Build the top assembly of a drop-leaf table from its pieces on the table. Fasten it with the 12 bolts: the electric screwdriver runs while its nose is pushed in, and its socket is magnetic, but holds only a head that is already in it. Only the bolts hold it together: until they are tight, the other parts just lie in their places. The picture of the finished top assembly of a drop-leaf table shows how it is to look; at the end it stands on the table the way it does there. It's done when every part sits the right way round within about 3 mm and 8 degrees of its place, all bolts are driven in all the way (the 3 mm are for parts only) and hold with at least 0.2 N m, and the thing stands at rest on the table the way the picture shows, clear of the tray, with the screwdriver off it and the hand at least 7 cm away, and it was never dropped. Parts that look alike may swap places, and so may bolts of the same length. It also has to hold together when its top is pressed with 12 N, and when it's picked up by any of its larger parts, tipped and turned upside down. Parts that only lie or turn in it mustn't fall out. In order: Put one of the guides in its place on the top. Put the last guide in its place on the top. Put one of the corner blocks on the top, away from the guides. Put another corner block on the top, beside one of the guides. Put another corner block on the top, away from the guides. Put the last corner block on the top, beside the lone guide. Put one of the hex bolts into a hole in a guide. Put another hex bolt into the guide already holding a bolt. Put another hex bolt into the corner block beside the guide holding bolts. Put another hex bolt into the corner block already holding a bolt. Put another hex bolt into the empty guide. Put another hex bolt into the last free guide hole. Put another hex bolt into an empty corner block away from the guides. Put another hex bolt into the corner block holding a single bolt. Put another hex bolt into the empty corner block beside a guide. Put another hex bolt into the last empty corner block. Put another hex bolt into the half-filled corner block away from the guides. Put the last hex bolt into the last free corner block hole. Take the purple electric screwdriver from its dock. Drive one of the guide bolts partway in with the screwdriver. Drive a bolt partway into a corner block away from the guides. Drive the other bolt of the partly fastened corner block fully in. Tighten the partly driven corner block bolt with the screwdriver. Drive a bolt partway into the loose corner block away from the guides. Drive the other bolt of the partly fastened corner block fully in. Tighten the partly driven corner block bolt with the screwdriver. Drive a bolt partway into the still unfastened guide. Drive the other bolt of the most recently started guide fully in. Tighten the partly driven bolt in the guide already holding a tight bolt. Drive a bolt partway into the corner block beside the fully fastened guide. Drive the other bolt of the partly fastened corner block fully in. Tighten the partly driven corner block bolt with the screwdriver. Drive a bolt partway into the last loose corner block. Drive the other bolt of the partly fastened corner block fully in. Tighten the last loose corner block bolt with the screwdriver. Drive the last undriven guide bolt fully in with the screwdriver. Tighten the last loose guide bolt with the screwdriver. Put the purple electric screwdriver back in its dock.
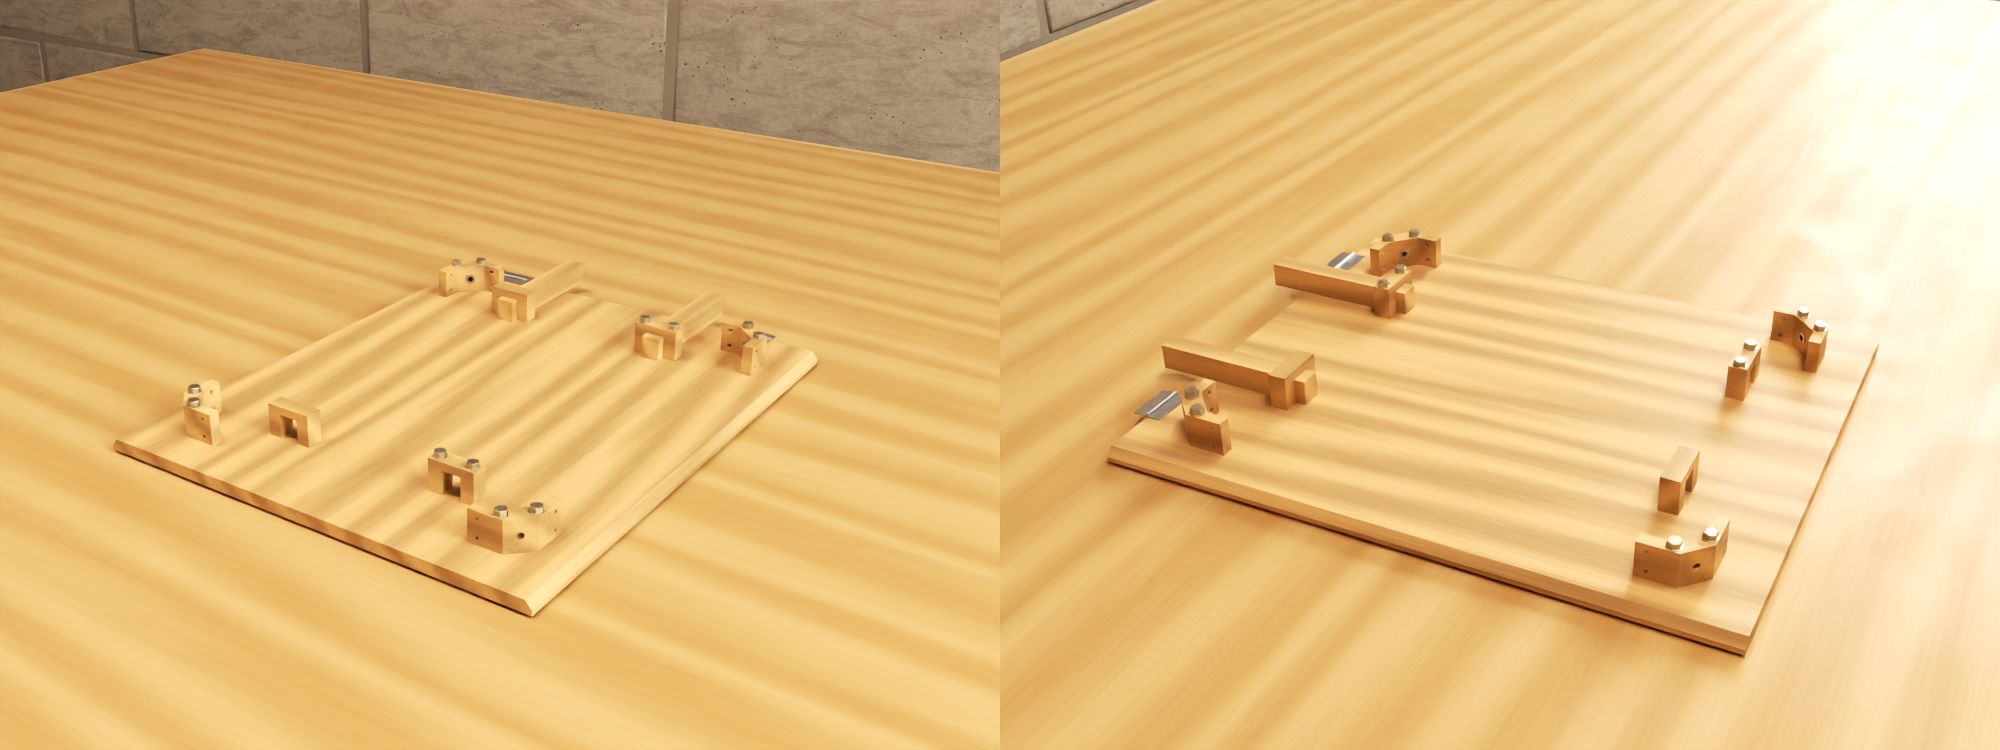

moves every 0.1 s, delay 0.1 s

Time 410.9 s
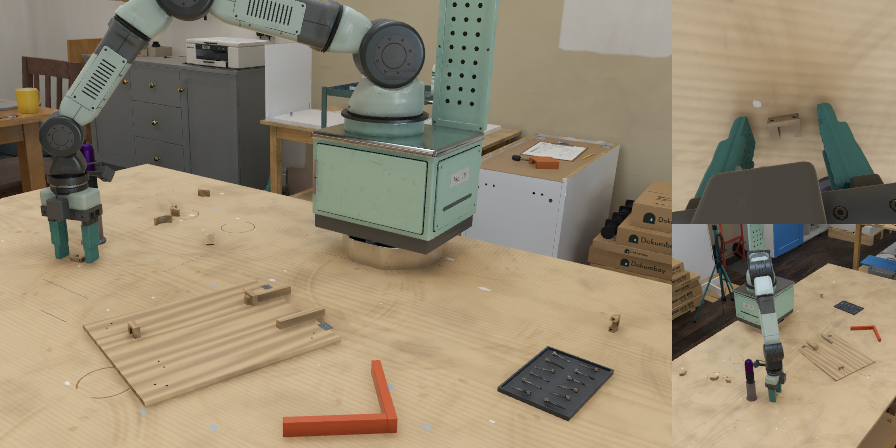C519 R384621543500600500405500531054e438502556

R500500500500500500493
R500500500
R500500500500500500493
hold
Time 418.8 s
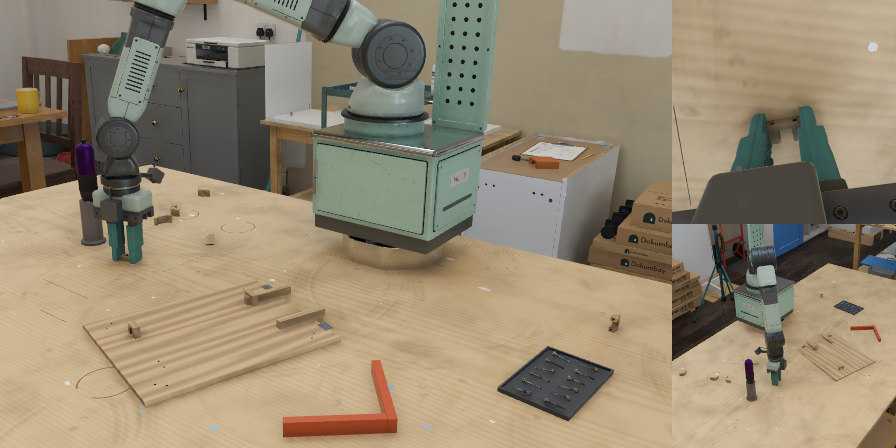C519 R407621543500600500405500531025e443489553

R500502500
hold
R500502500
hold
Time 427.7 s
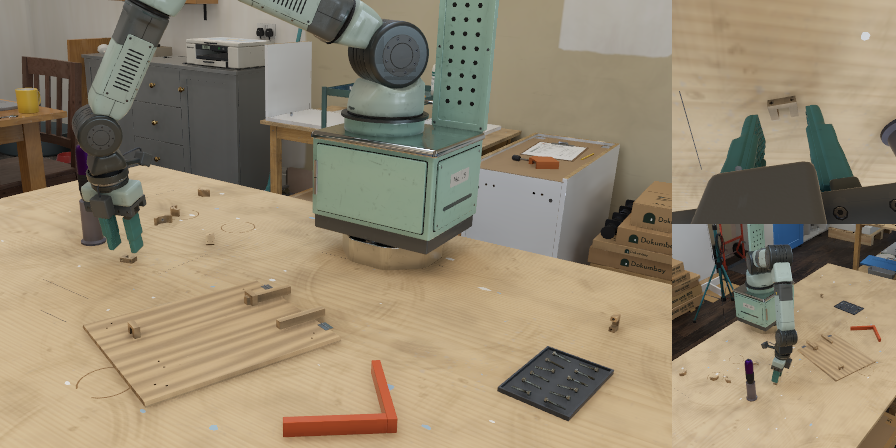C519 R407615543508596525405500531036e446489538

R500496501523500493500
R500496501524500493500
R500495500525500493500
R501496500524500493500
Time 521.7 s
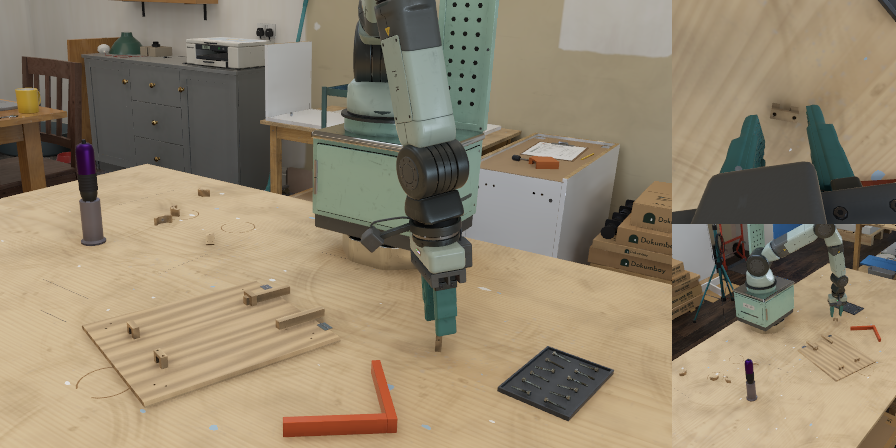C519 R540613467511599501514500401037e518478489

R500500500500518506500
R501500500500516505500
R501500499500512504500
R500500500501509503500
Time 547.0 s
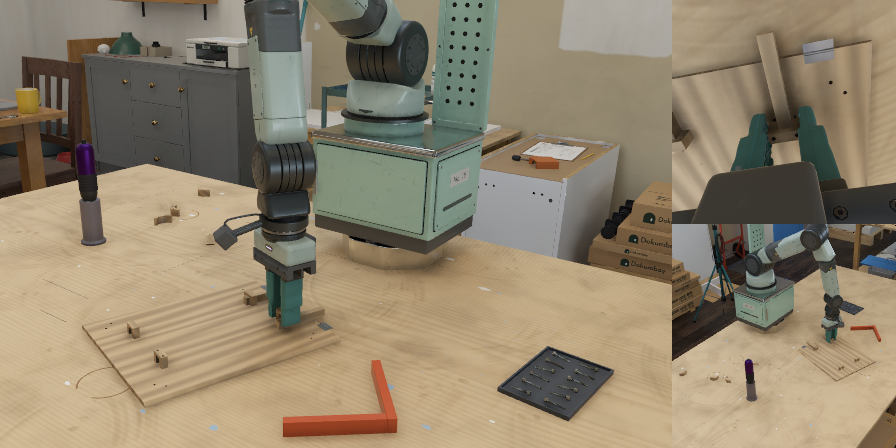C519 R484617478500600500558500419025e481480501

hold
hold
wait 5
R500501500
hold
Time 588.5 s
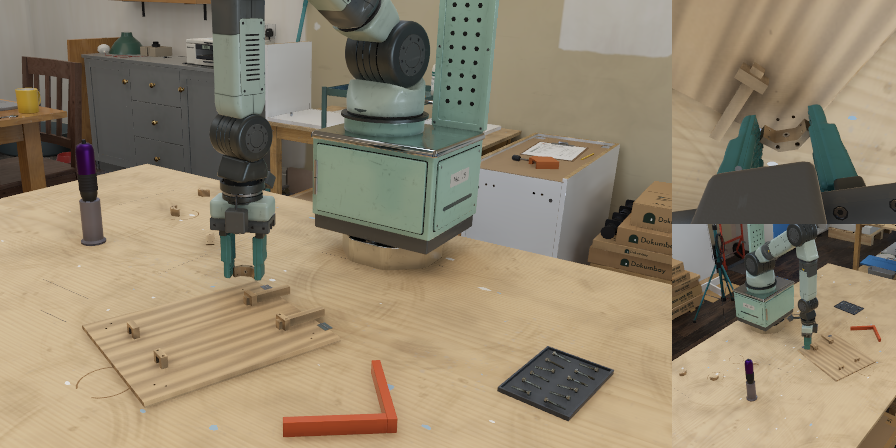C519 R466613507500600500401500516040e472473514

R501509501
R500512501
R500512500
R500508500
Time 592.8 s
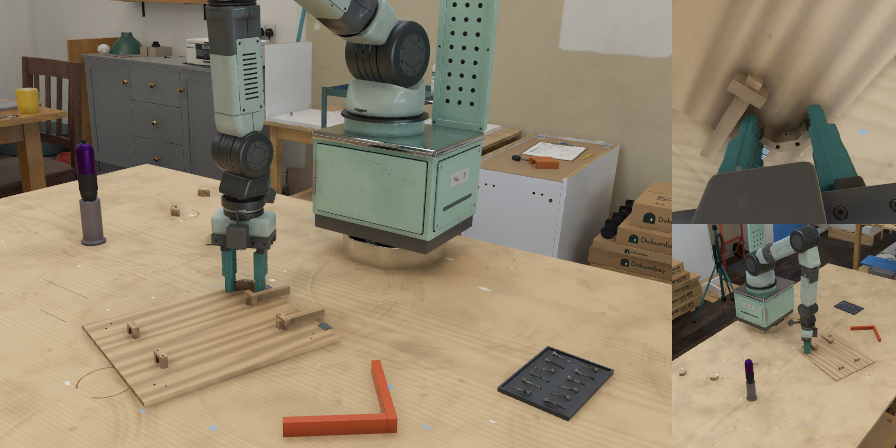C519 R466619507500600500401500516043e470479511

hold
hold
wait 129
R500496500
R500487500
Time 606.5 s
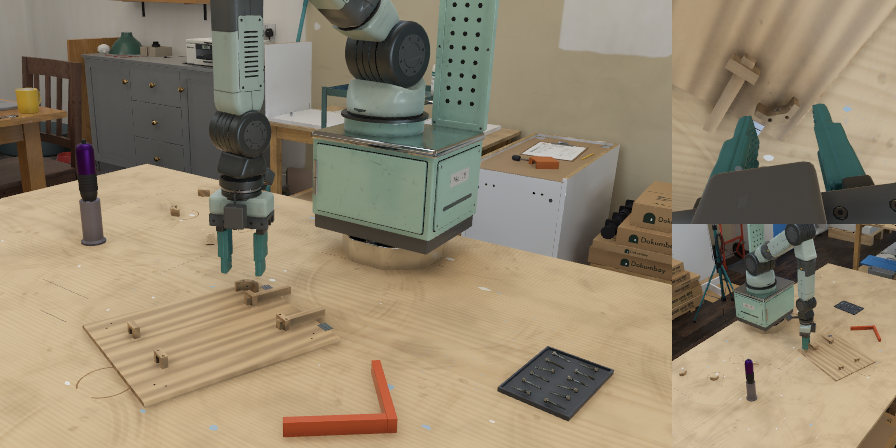C519 R464610510500600500402500518053e472472516

R479485543500511500527
R476490547501513500500
R476493548501514500500
R477495547500513500500
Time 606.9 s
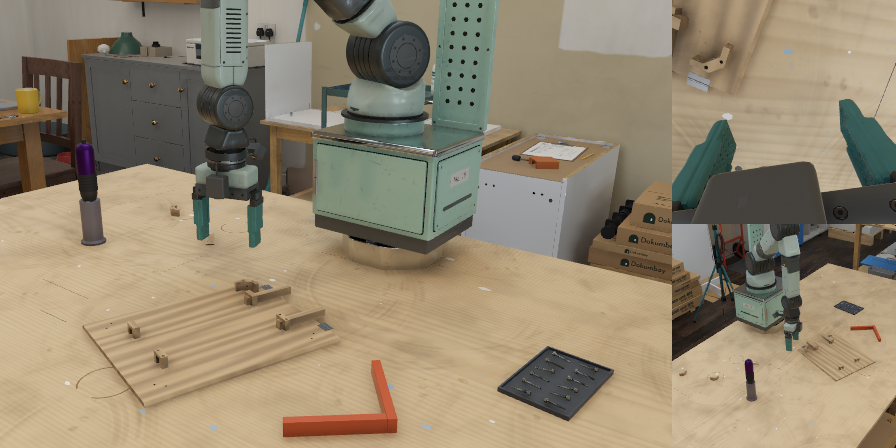C519 R456604528500600500406500534087e467465532

R476495549500514500500
R477497547500513500500
R477498547500513500500
R477499547500513500500
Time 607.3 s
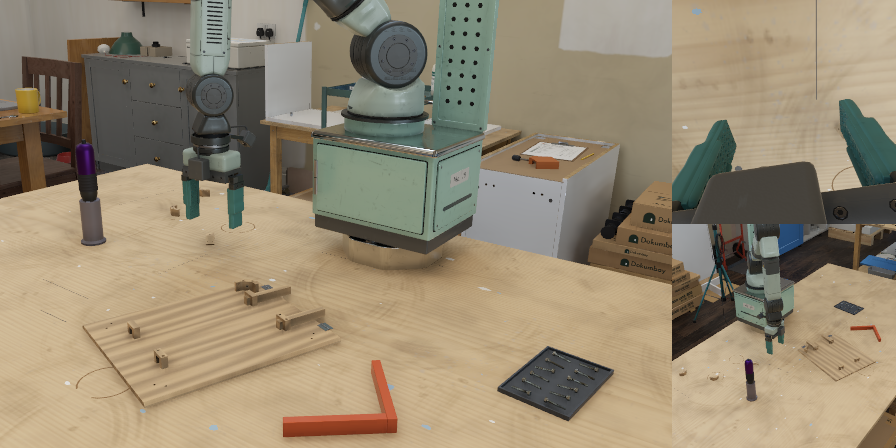C519 R447602548500600500414500551087e461463550

R476499548501514500500
R475500549501514500500
R475501548500514500500
R475502549500514500500
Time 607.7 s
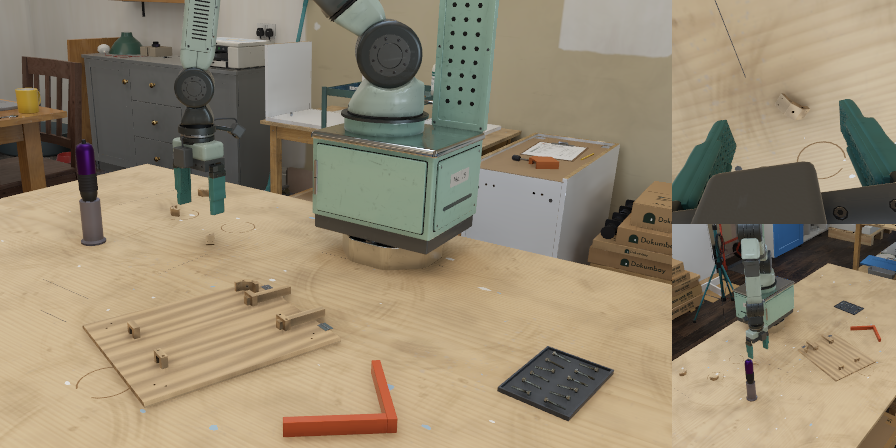C519 R437602568500600500426500567087e458464567

R476502548500513500500
R477503548501513500500
R477504548501513500500
R477506548500514500500
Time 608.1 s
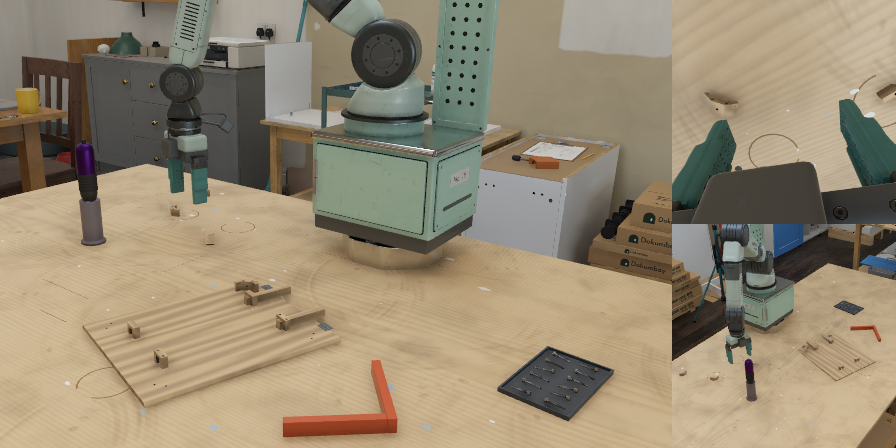C519 R427603588501600500440500580087e457468582

R477508547500514501500
R478511546500513501500
R480514540500512500500
R484516532501510500500
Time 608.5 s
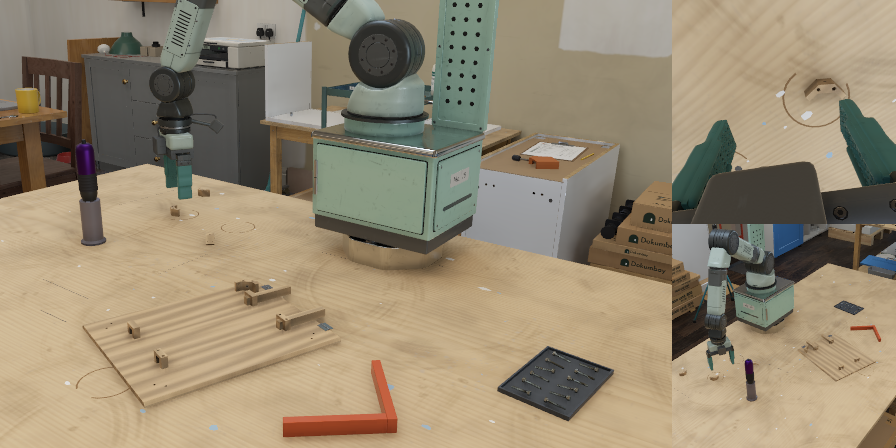C519 R418607607500600500456500590087e455475594

R490516519501507500500
R495512510
R498508504
R500503501500501501500
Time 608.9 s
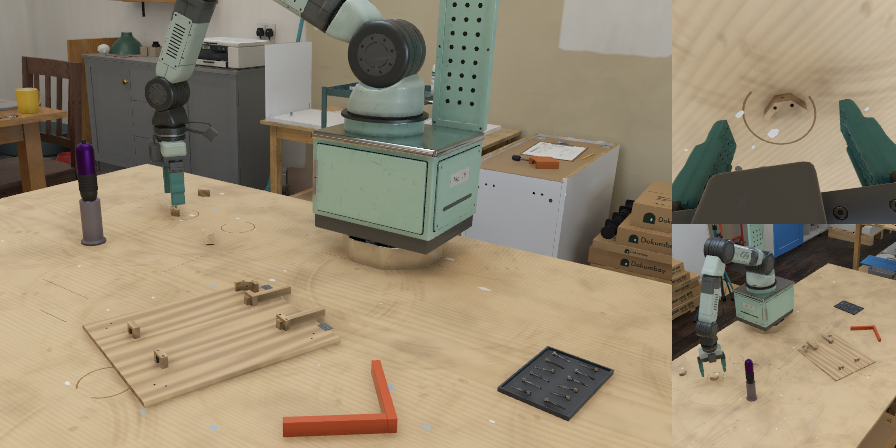C519 R414613614501600500464500593087e452483599

hold
R500500500500500500500
hold
R500500499
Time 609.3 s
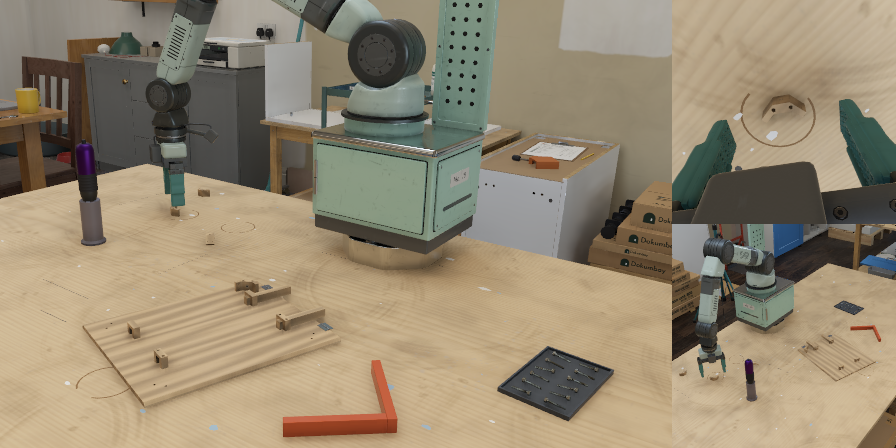C519 R414613614500600500464500593087e452483599

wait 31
R500500500500500500493
R500505500
R500510500
R500516500500500500493
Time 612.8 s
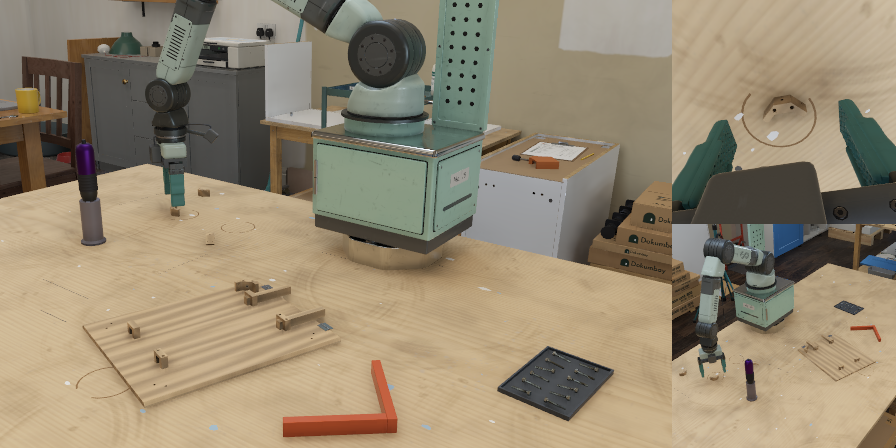C519 R414614614500600500464500593080e451484599

R500518501
R500514501500500500493
R500508500
R500504500500500500493
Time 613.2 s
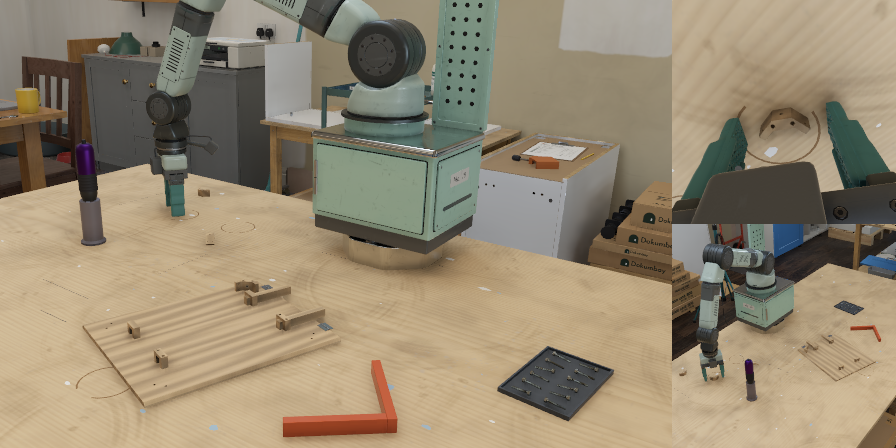C519 R415620614500600500464500593066e449489600

R500502499
R500500500500500500493
hold
R500500500500500500493
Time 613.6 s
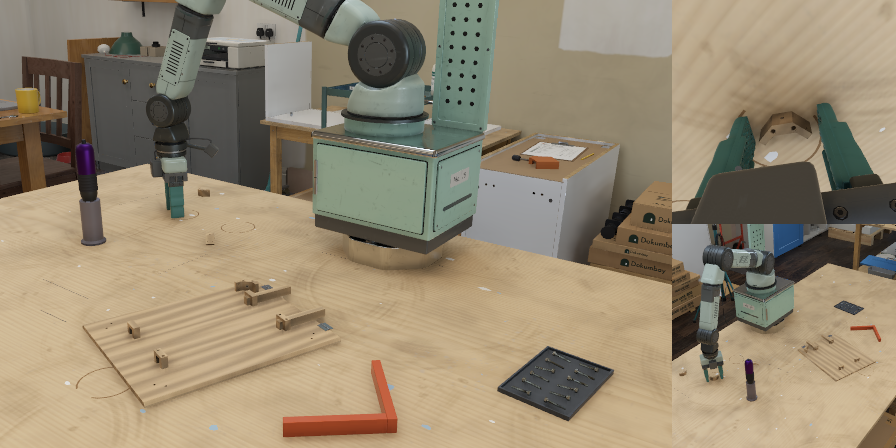C519 R414621614500600500464500593052e449490600

hold
R500500500500500500493
hold
R500500500500500500493
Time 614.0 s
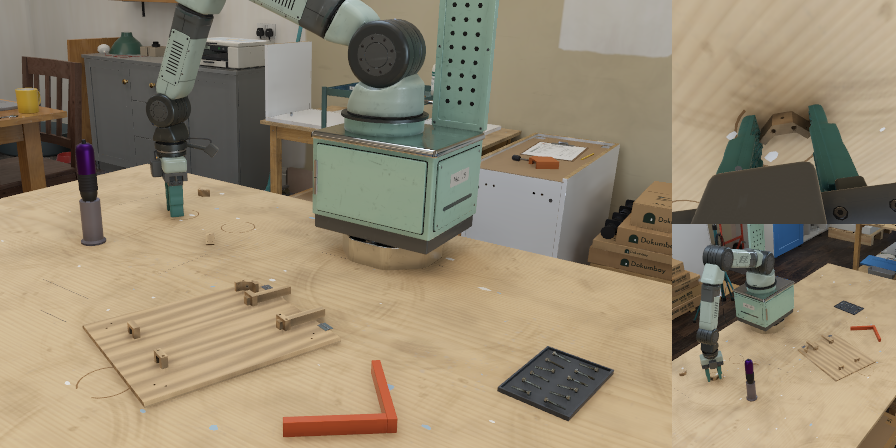C519 R414621614500600500464500593040e449490600

hold
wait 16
R500499500
R500494500
R500487499
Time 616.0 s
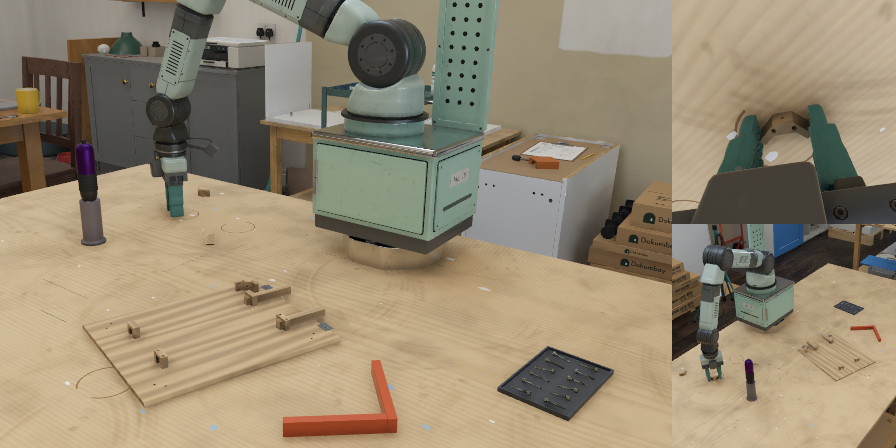C519 R414621614500600500464500593040e449490600

R502475491500499500500
R504465480500498500500
R506466466500495500500
R508473456500493500500
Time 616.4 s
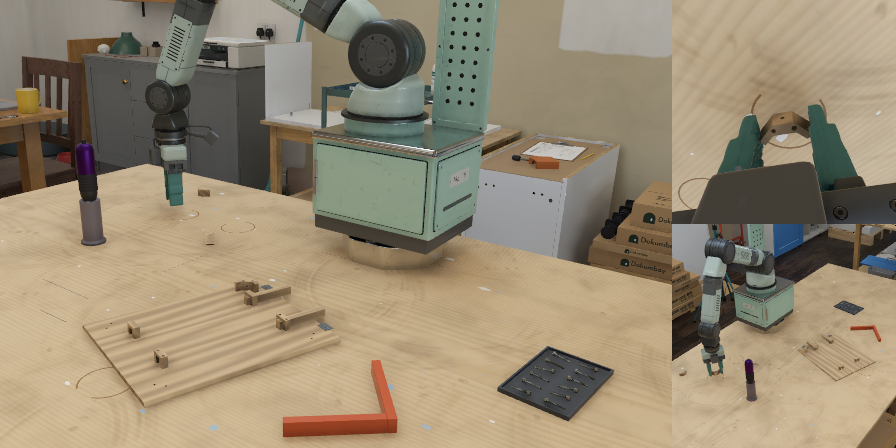C519 R415612611500600500463500593040e452481597

R509481450500492499500
R510486448500491499500
R510490446500491500500
R511493446500491500500
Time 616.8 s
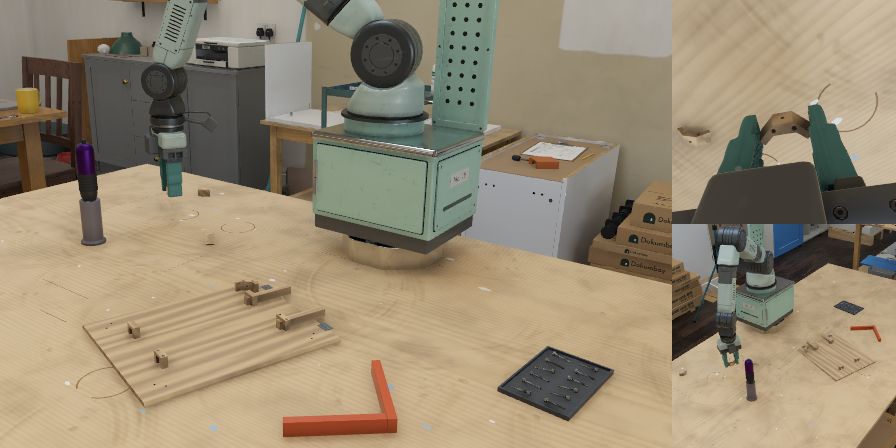C519 R419603591500600501453500588040e454471583

R511495446499491500500
R511496444499490500500
R510498445500491500500
R510499446500491499500
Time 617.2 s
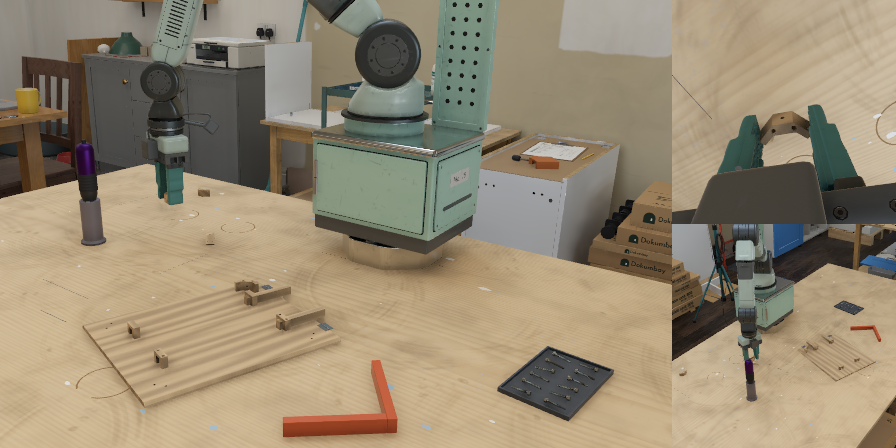C519 R423600568500600500442500581040e456467569

R511499445500491500500
R511498445500491500500
R511499446499491500500
R510500446499491500500
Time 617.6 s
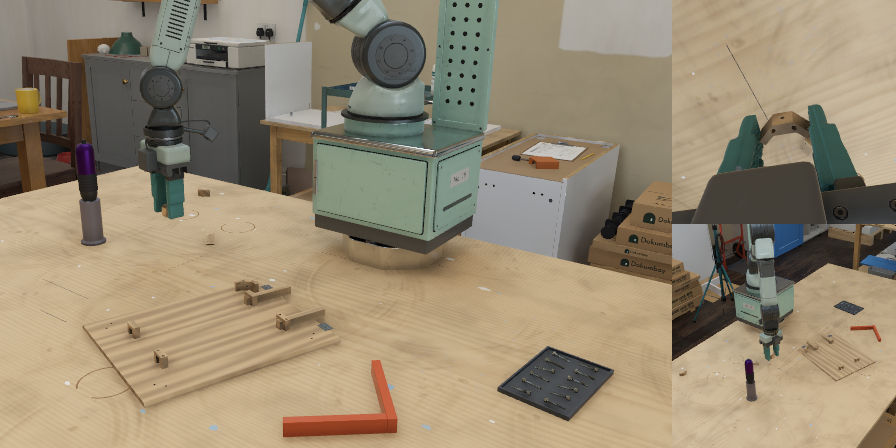C519 R427600546500600501432499573040e458466553

R511501446500491500500
R511501445500491500500
R510501446500491500500
R510500445499490500500
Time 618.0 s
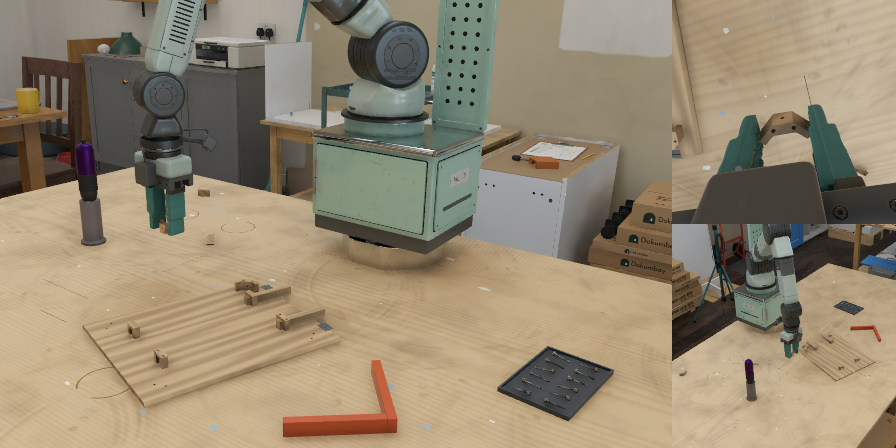C519 R431600524500600501423500564040e462467538

R510500446500490500500
R511499445500491500500
R511499445500491500500
R511500446499491500500
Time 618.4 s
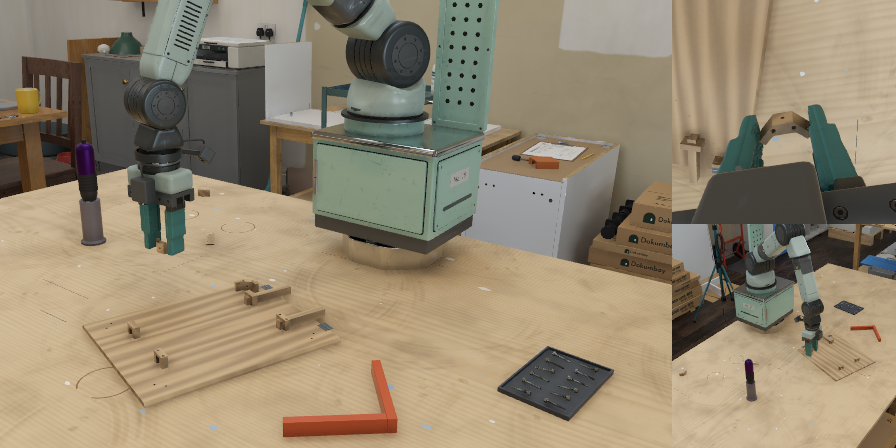C519 R435600501500600501415500553040e466470525

R511501446499491500500
R511502446500491500500
R511503445500491500500
R510504446500491500500
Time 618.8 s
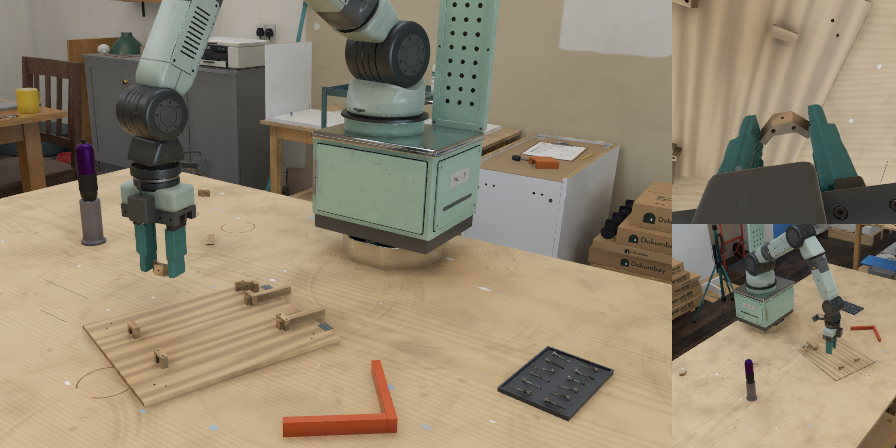C519 R439600479500600500409500541040e471475514

R510505446499491500500
R510508446499490500500
R510512447499490501500
R510515451500491501500
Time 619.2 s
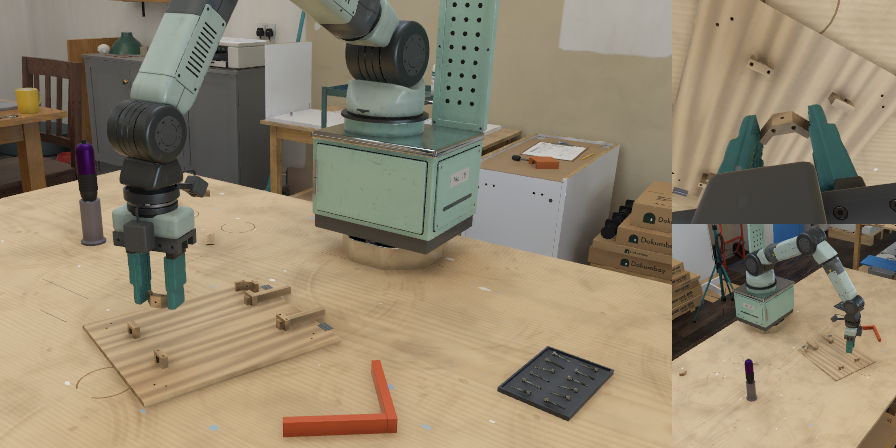C519 R443602456500600500404500529040e474484503

R508518460500493500500
R506520472500494500500
R502516486
R501511493
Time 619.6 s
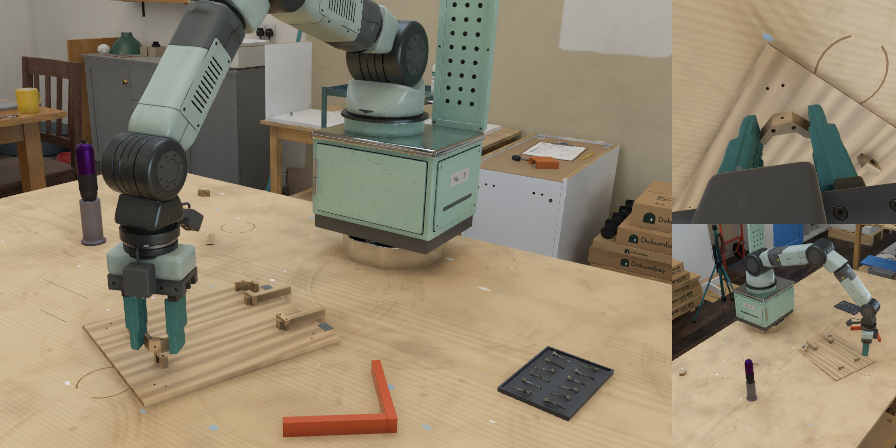C519 R447609440500600501402500518040e476498494

R499505498499500500500
hold
hold
hold
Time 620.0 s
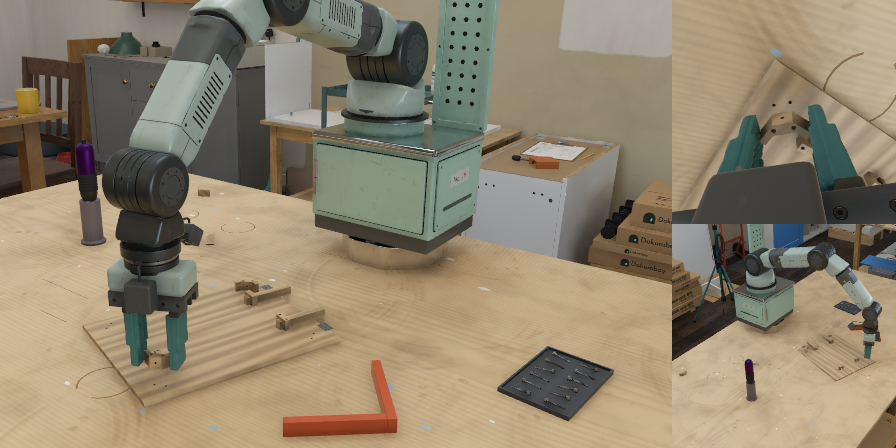C519 R447612438500600500401500517040e476501493

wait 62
R500501500
R501504500
R501508500
R501512500
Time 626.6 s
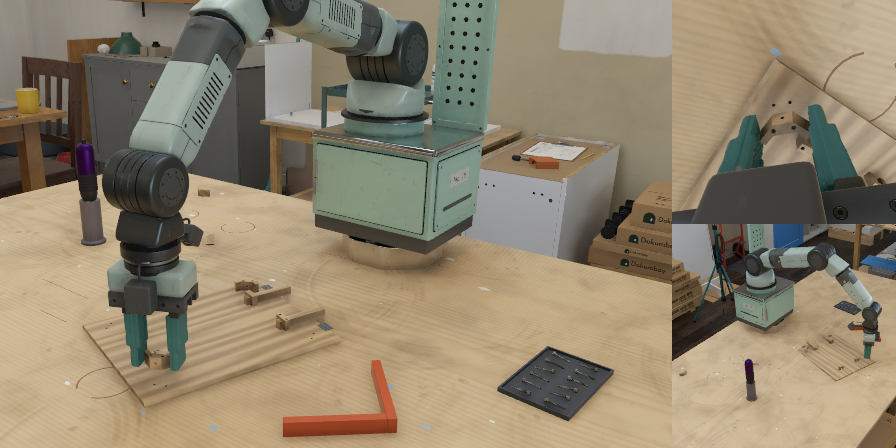C519 R447613438500600500401500517040e476501493

R500513500
R501510500
R500506500
R500503500
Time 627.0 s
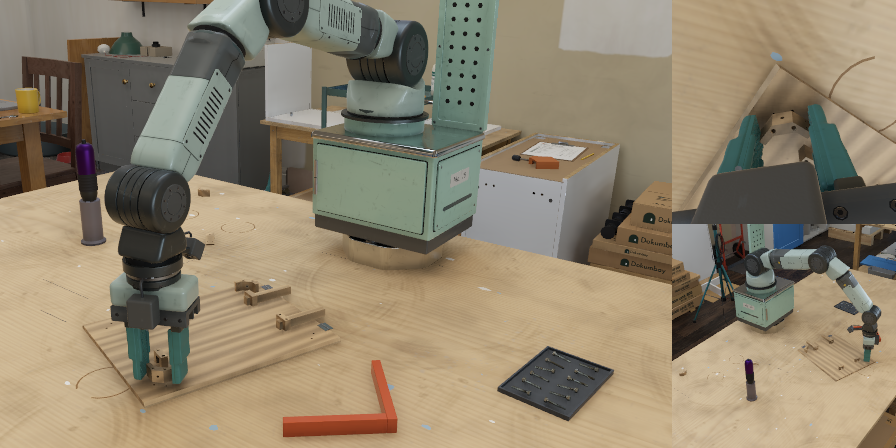C519 R447618438500600500401500517040e476505492

hold
R500501500
hold
hold
hold
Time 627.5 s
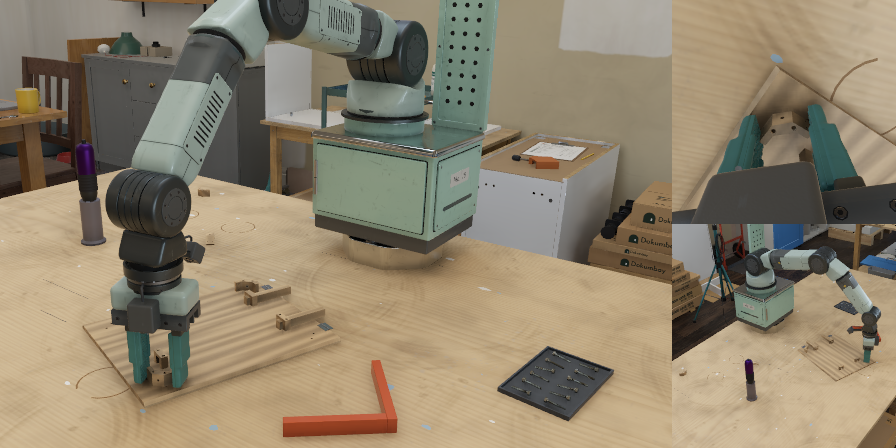C519 R447619438500600500401500517040e476505492

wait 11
R500501500
hold
R500502500
R500502500
R500502500
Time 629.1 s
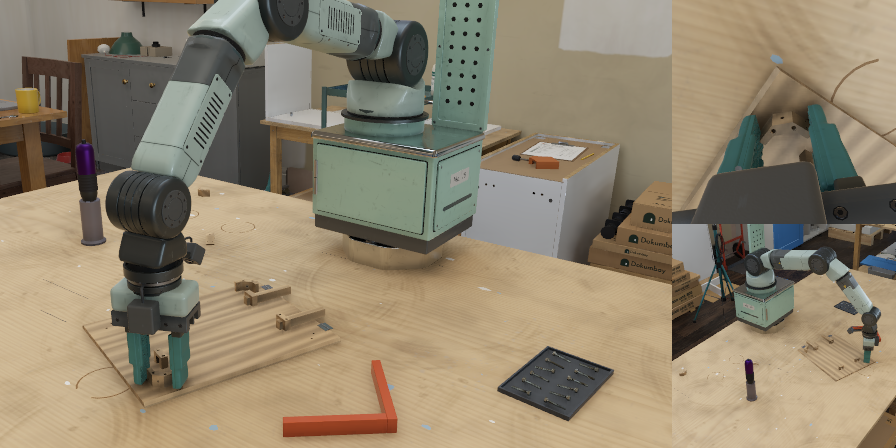C519 R447619438500600500401500517040e476506492

R500502500
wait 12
R500501500500500500515
R500501500500500500507
R500500500
R500499500
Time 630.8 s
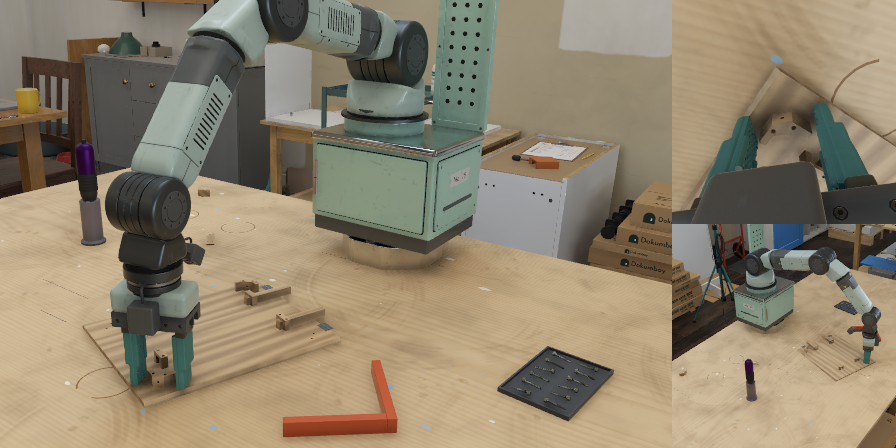C519 R447619438500600500401500517049e476506492

hold
hold
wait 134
R500497500
R500488500
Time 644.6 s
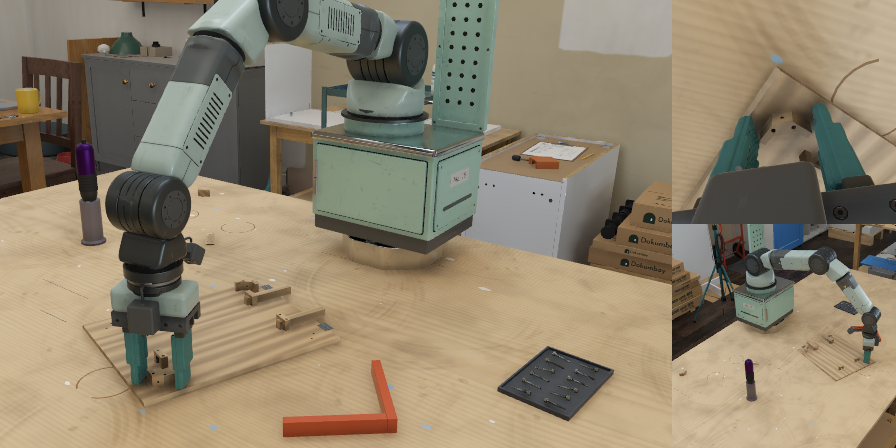C519 R447619438500600500401500517047e476506492

R500479502500500500540
R499470510500500500540
R498469522500500500539
R495471536500501500500
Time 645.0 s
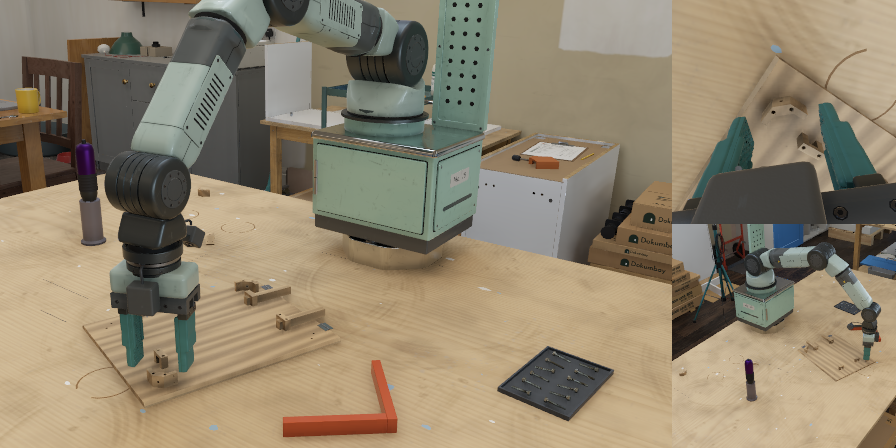C519 R447612440500600500401500517063e476499494

R495478546501502500500
R493484554501503500500
R494490554500504500500
R493492557500504500500
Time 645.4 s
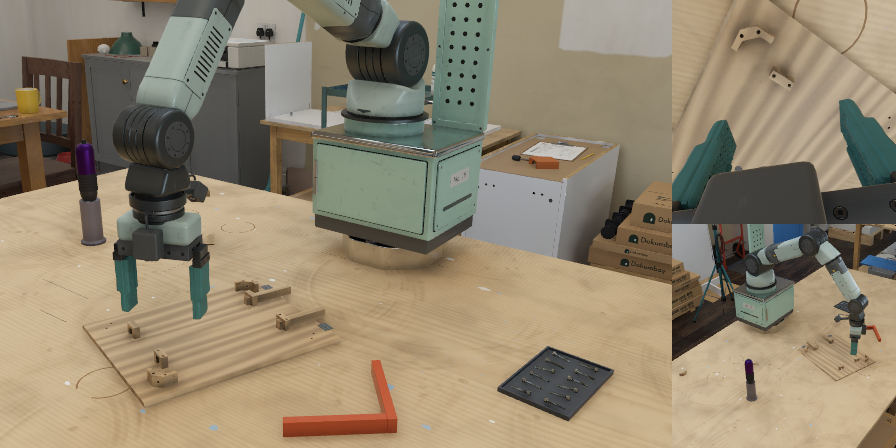C519 R445602457500600500402500519088e475483503

R493493556500504499500
R492495557501504499500
R492497557501504500500
R493498555500503500500
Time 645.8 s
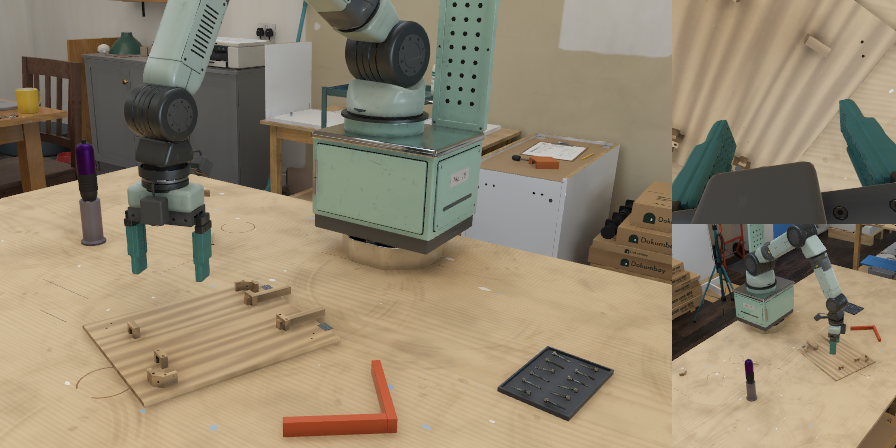C519 R443599480500600500403500525088e471473516

R493499554500503500500
R493500555501503500500
R493500556501504500500
R494500557500504500500
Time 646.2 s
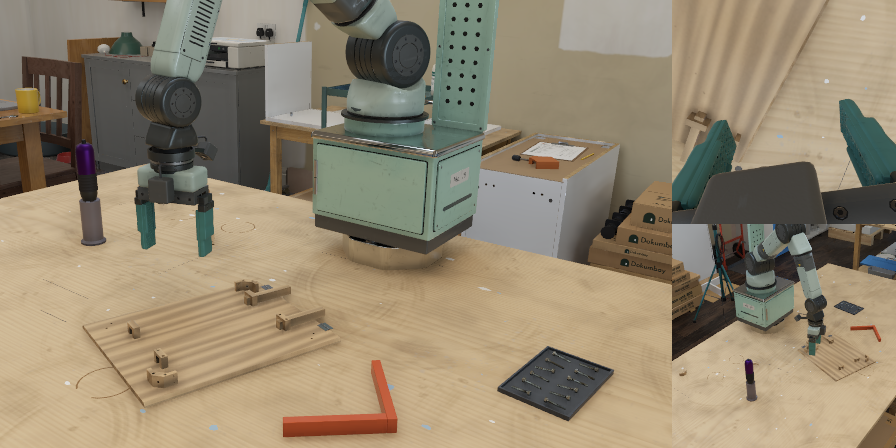C519 R440599503500600500404500529088e467467527

R494500557500504500500
R493500557500504500500
R493499557500504500500
R493499554500503500500
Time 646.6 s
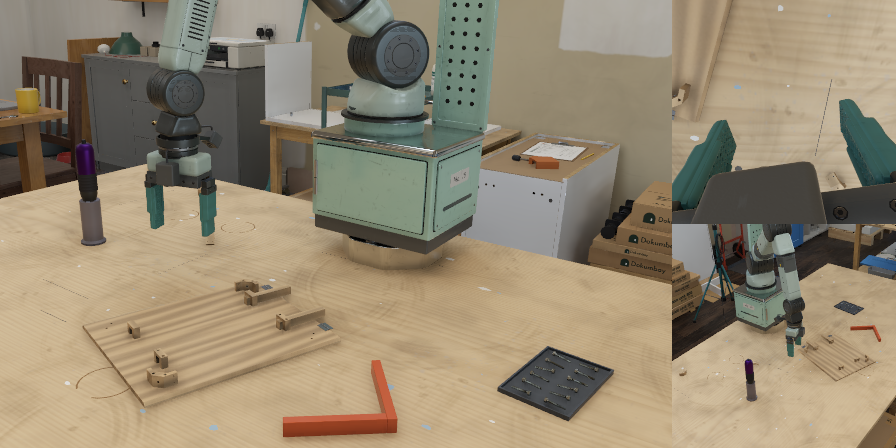C519 R438599526500600500406500535088e463464542

R493499555501503500500
R493499556501504500500
R493500555500504500500
R493501556500504500500
